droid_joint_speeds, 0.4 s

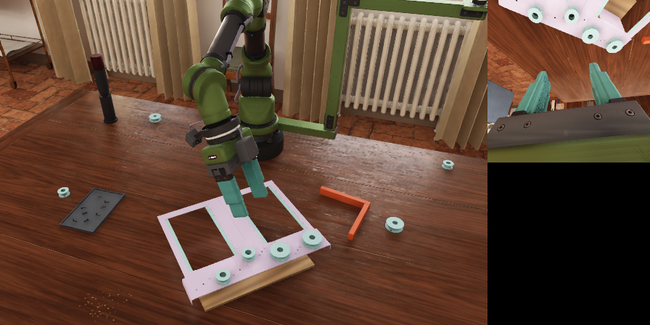R joints -17 26 -12 82 12 75 -108, 494 160 985, 17 42 -89, -98 17 -10, 61. Camera 1028 359 1478, -76 -30 -58, -35 93 -1

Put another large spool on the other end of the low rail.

[-0.43, -0.50, 0.04, 0.40, -0.31, -0.23, 0.52, 0.15]
